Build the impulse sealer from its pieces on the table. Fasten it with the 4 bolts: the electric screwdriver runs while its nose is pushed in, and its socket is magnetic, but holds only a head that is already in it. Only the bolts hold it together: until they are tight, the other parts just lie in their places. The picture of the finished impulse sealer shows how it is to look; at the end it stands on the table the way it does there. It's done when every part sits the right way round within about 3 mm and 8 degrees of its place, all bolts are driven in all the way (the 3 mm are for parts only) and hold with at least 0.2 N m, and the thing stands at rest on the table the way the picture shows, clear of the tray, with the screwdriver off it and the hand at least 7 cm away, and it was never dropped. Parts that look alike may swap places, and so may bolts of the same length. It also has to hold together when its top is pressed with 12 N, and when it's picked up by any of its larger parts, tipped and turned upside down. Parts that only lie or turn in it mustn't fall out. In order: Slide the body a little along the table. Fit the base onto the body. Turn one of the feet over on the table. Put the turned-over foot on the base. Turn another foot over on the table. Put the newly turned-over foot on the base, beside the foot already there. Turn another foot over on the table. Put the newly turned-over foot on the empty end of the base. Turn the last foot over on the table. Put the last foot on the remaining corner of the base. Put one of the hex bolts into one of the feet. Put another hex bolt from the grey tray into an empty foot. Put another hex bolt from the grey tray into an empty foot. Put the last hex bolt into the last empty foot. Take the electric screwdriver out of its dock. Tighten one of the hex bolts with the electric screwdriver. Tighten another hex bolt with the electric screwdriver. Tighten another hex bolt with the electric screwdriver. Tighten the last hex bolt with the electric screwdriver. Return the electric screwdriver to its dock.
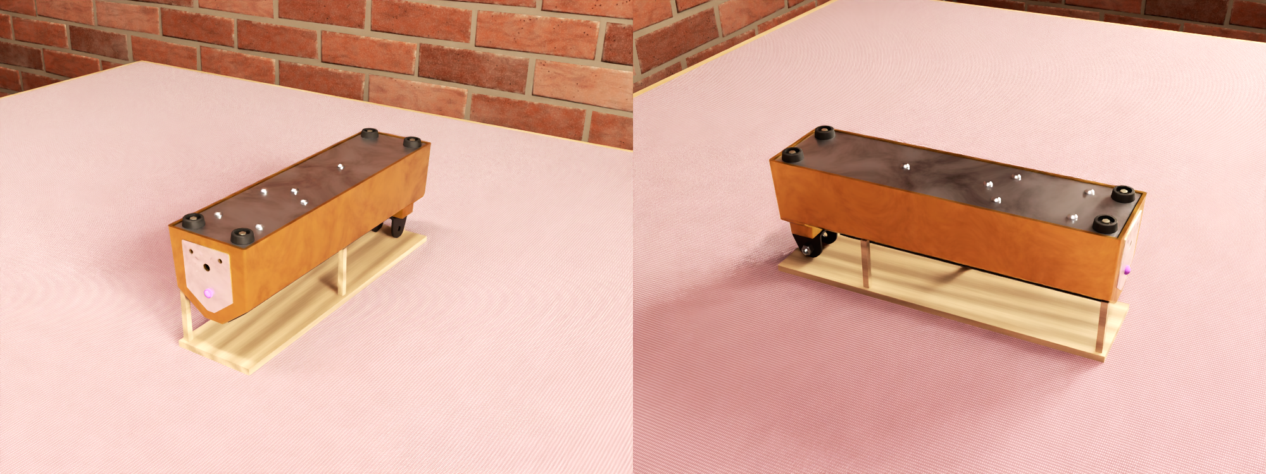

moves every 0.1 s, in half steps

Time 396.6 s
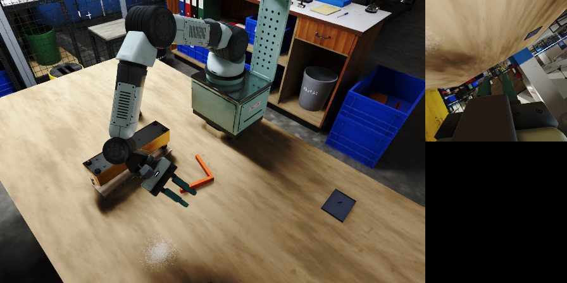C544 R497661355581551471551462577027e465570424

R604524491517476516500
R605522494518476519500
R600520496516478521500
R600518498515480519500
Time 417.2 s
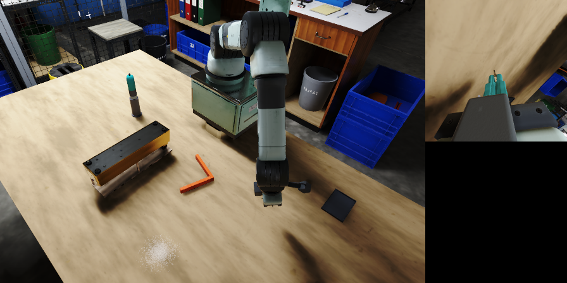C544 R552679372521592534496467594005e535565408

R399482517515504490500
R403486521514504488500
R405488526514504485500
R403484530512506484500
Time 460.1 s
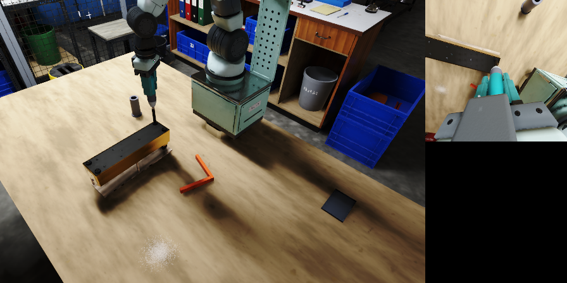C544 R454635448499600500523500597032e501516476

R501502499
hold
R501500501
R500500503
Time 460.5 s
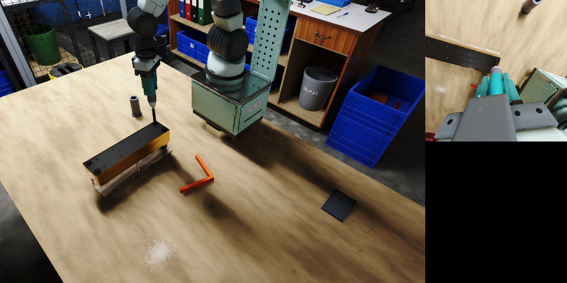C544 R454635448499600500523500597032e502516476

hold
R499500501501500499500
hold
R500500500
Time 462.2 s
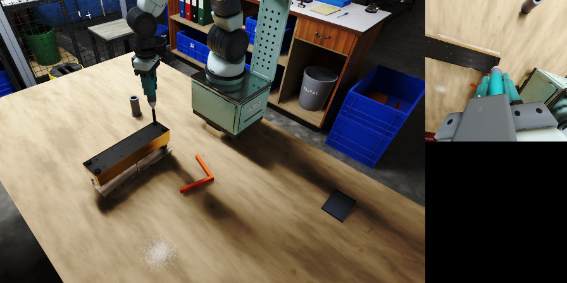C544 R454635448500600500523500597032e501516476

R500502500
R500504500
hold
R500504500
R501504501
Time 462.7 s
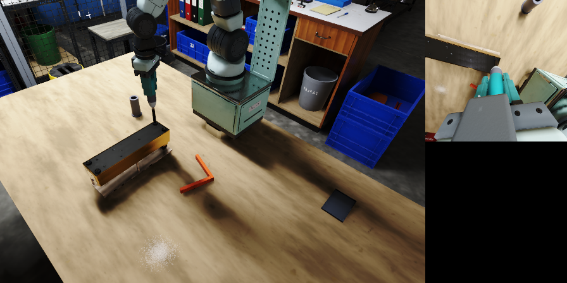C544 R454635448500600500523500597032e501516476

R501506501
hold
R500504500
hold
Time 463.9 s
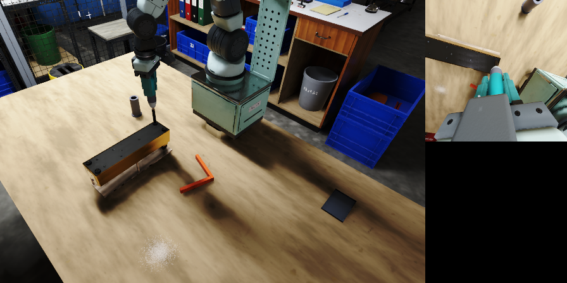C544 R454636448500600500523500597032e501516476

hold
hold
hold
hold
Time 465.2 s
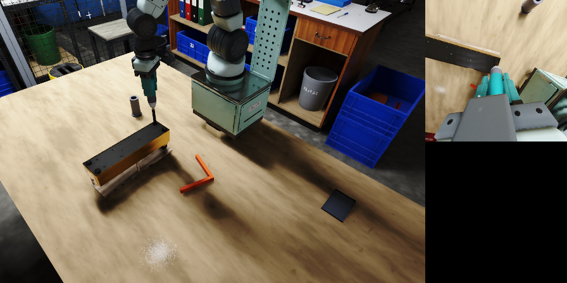C544 R454636448500600500523500597032e501516476

hold
R501504501
hold
hold
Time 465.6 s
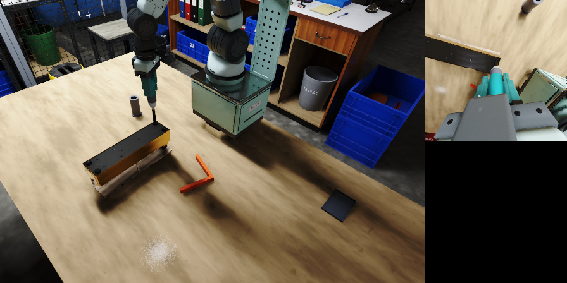C544 R454636448500600500523500597032e501516476

R500506500
hold
hold
hold
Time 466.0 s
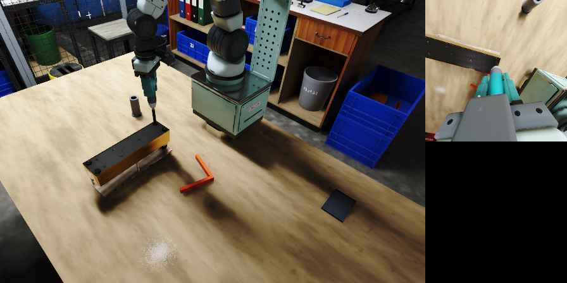C544 R454636448500600500523500597032e501516475

hold
hold
hold
hold
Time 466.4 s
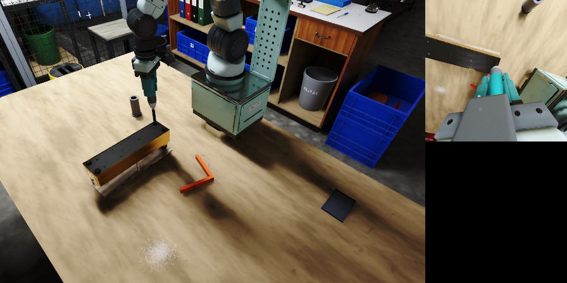C544 R454636448500600500523500597032e501516475

R500506500
hold
hold
hold
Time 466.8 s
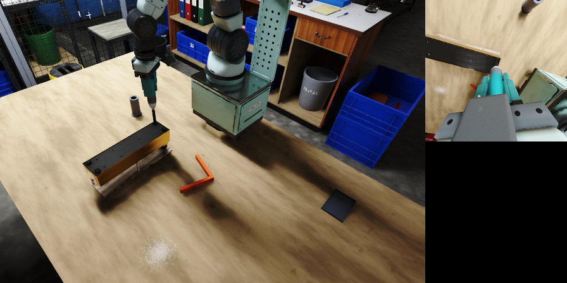C544 R454636448500600500523500597032e500516475

hold
hold
hold
R501506501
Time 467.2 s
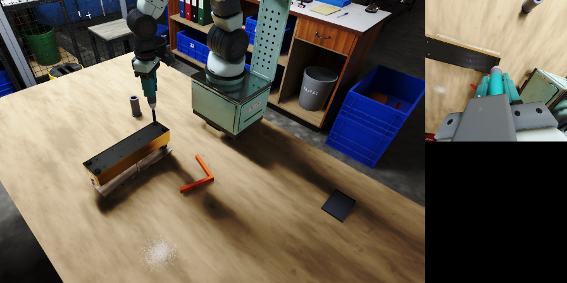C544 R454636448500600500523500597032e500516475

hold
hold
hold
hold
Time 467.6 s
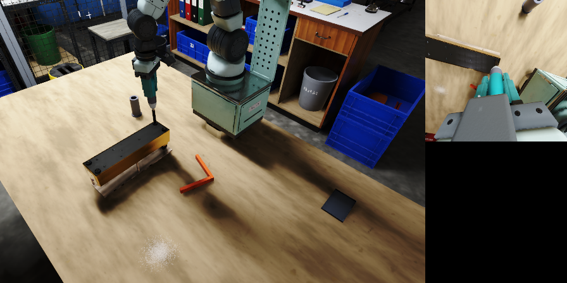C544 R454637448500600500523500597032e500516475

hold
hold
R500506500
hold
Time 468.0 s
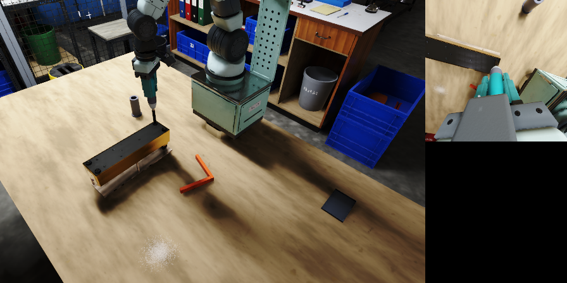C544 R454637448500600500522500597032e500516475

hold
hold
hold
hold
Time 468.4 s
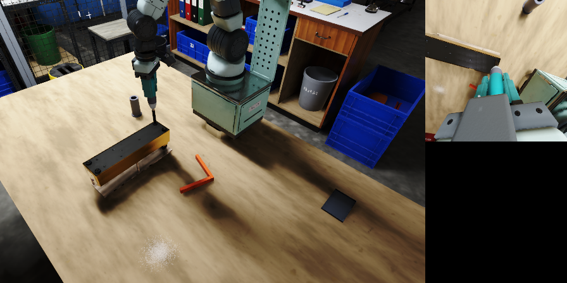C544 R454637448500600500521500598032e500516475

hold
hold
hold
R501506501
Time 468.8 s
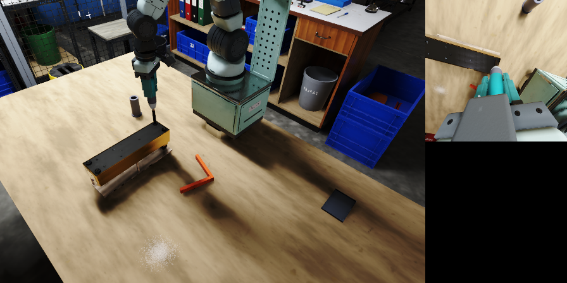C544 R454637448500600500523500597032e500516475

hold
hold
hold
hold
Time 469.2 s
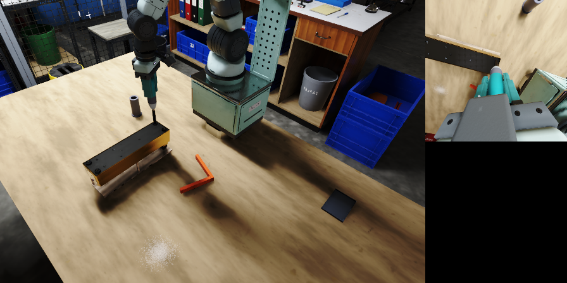C544 R454637448500600500523500597032e500516475

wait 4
R500506500
hold
hold
hold
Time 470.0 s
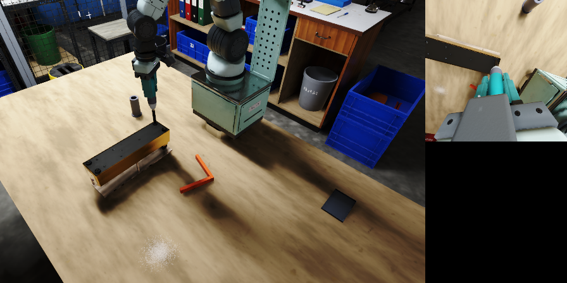C544 R454637448500600500523500597032e500516475

hold
Re500502489
hold
hold
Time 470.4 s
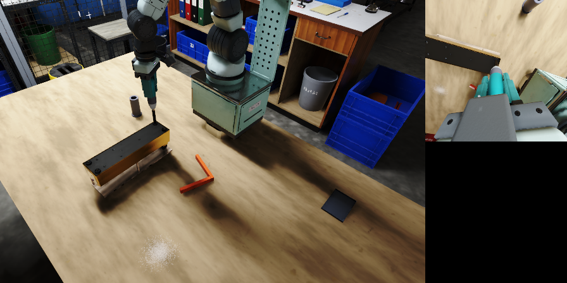C544 R454637448500600500523500597032e500516474

hold
hold
hold
hold
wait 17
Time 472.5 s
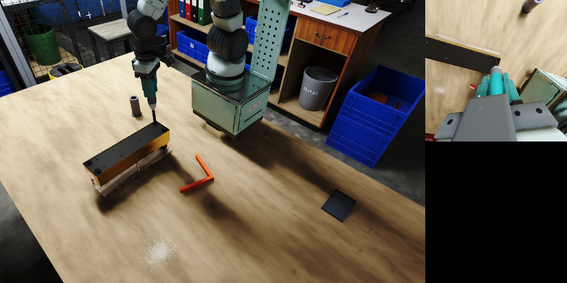C544 R454637448500600500523500597032e500516474

hold
hold
hold
hold
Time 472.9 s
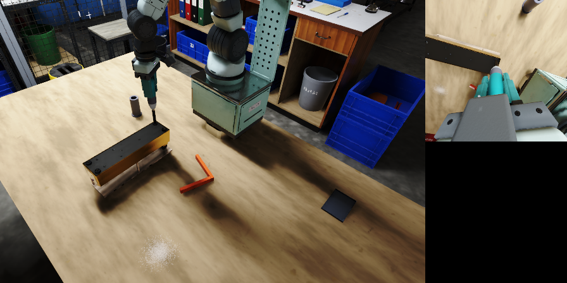C544 R454637448500600500523500597032e500516474

hold
hold
hold
hold
hold
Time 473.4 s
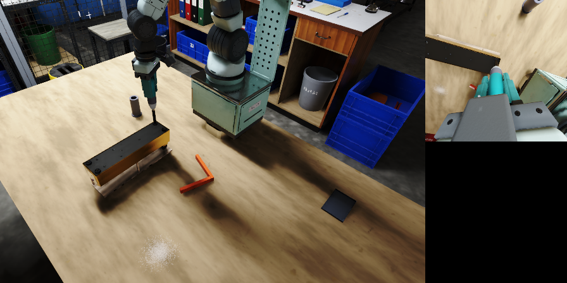C544 R454637448500600500523500597032e500516474

hold
hold
hold
hold
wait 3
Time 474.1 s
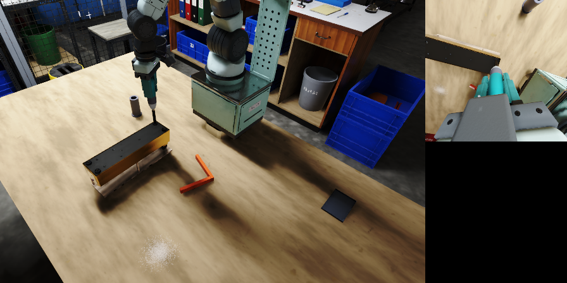C544 R454637448500600500523500597032e500516474

hold
hold
hold
hold
hold
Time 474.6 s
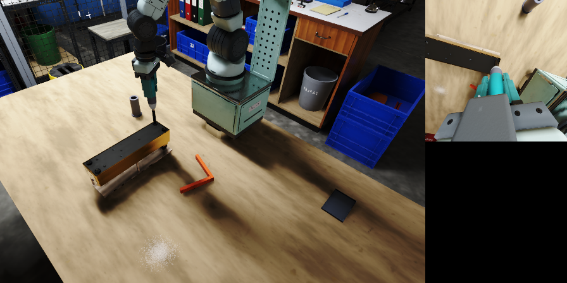C544 R454637448500600500523500597032e500516474

hold
hold
hold
hold
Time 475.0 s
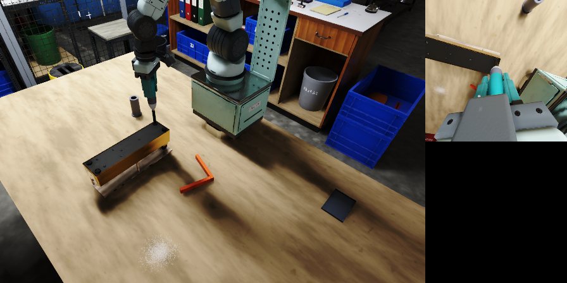C544 R454637448500600500523500597032e500516474

hold
hold
hold
hold
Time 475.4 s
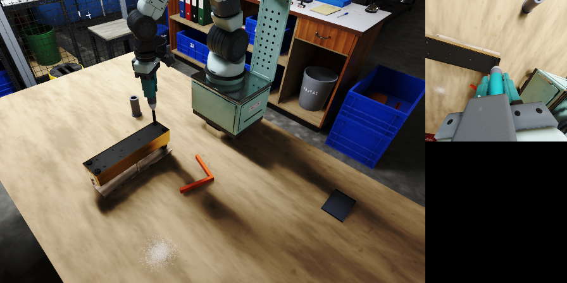C544 R454637448500600500523500597032e500516474

hold
hold
hold
hold
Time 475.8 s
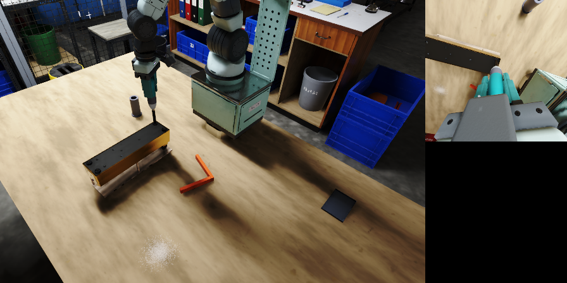C544 R454637448500600500523500597032e500516474

hold
hold
hold
hold
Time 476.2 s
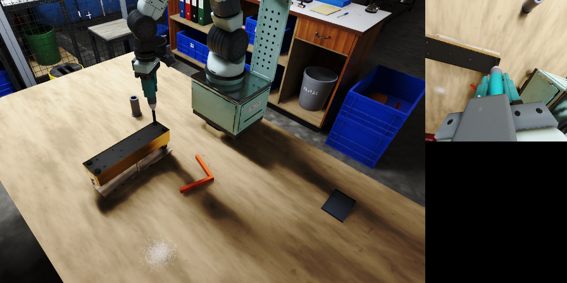C544 R454637448500600500523500597032e500516474

hold
hold
hold
hold
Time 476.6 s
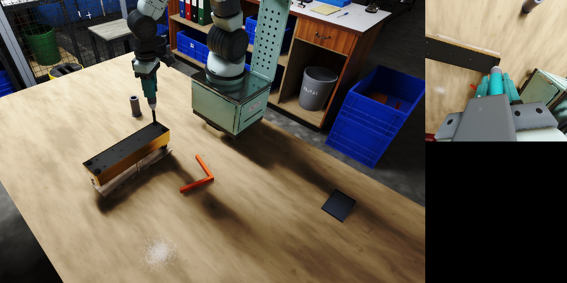C544 R454637448500600500523500597032e500516474

hold
hold
hold
hold
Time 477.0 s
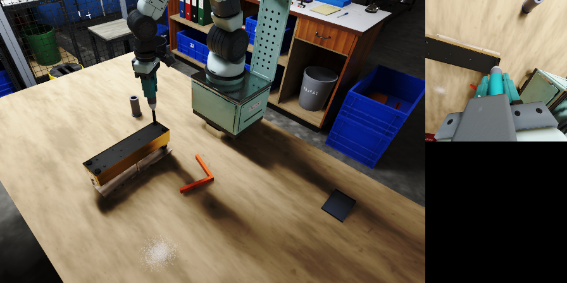C544 R454637448500600500523500597032e500516474

hold
hold
hold
hold
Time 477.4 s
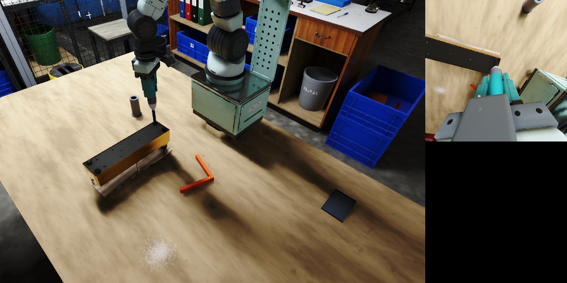C544 R454637448500600500523500597032e500516474

hold
hold
hold
hold
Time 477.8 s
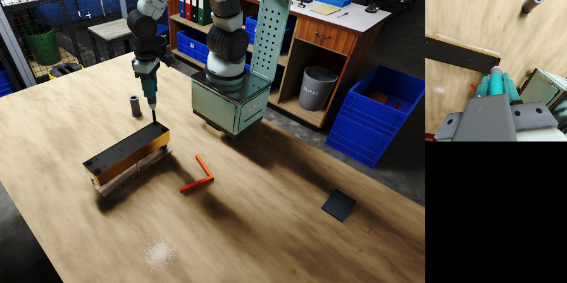C544 R454637448500600500523500597032e500516474

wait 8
R501504501
R500496503
R500488500
R501482499
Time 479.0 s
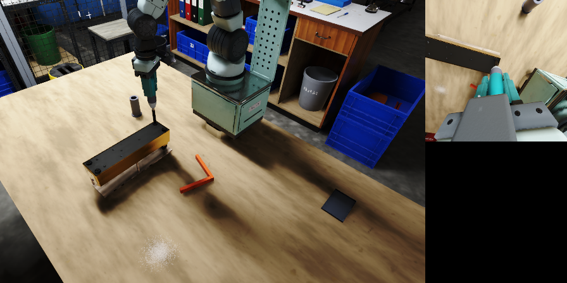C544 R454636448500600500523500597032e501516475

R507474493
R516474483
R525478471
R529486467
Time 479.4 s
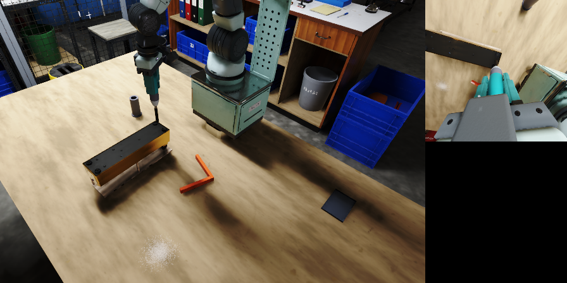C544 R457631445500600500523500597032e505515477

R525492471
R516498483
R508498491
hold
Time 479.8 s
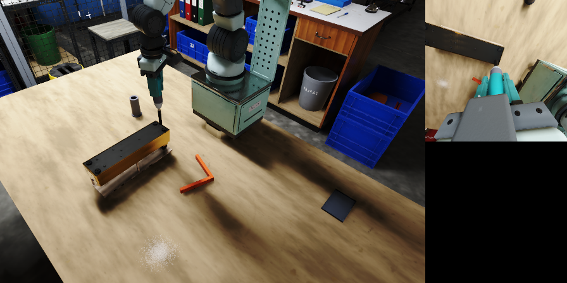C544 R461631440500600500523500597032e507515477

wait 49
R500500500
R504502498
R507504498
R511508497
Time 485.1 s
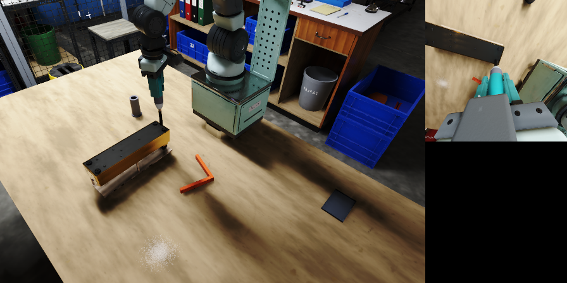C544 R462631440500600500523500597032e507515476

R511510497
R510508498
R507508498
R504506498
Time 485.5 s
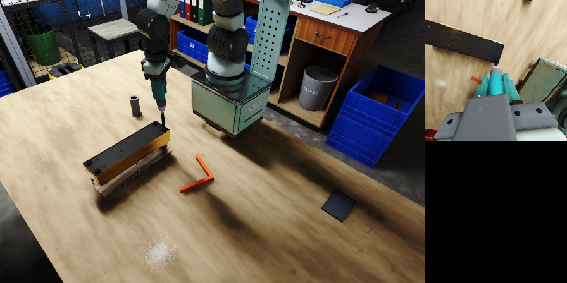C544 R464634440500600500523500597032e506515476

R500506500
R499504499
R500504500
R500504500
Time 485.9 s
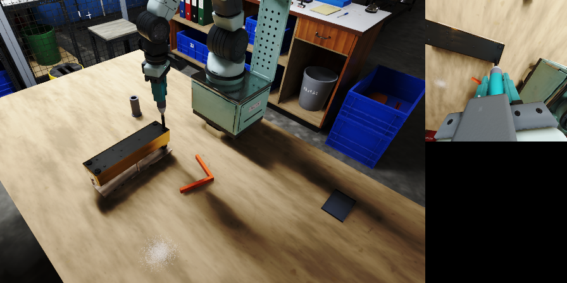C544 R464635440500600500523500597032e505515475

R499504501
hold
hold
R500502500
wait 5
R500504500
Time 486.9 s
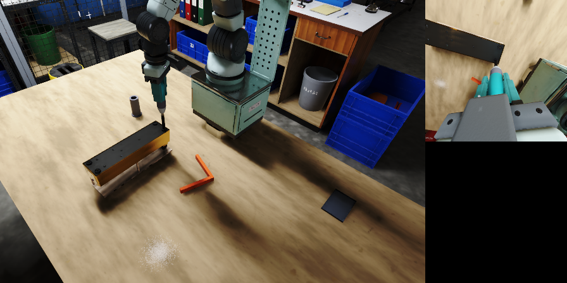C544 R464635440500600500523500597032e505515474

R500506500
hold
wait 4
R500506500
hold
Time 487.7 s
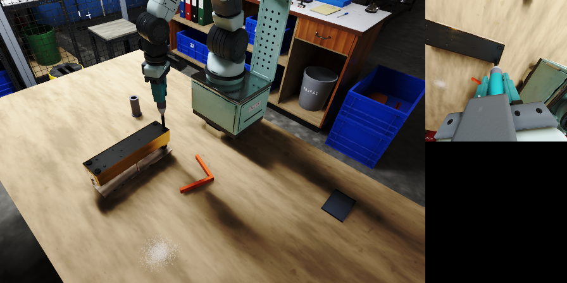C544 R464636440500600500523500597032e505516474

hold
hold
hold
hold
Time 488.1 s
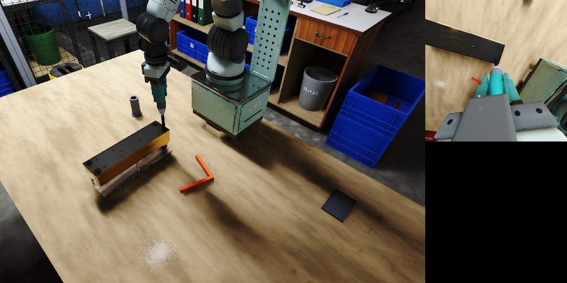C544 R464636440500600500523500597032e505516474

hold
R501506501
hold
hold
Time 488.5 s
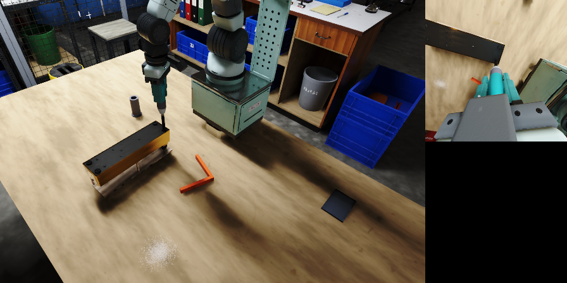C544 R464636440500600500523500597032e505516474

R500504500
hold
hold
hold
